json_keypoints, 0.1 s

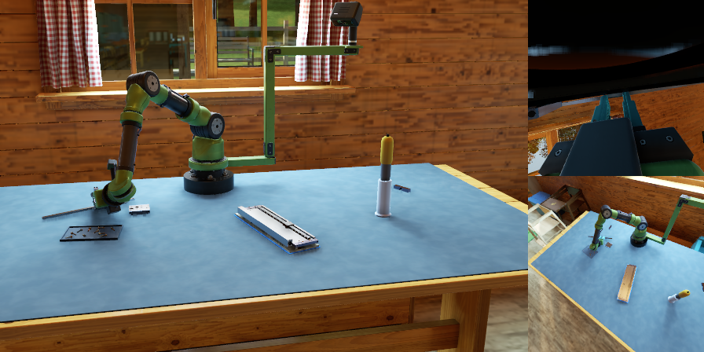R 167 -339 23, -84 -32 -44, 37 -93 -3, 26. Camera 1844 -194 570, -94 20 -28, 20 98 0
{"arm": {"points": [267.6, -300.1, 75.9, 158.5, -317.3, 23.7, 175.5, -359.8, 22.3]}}

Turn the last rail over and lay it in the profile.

{"arm": {"points": [278.7, -296.4, 99.0, 175.9, -319.7, 40.7, 182.4, -338.6, 40.2]}}
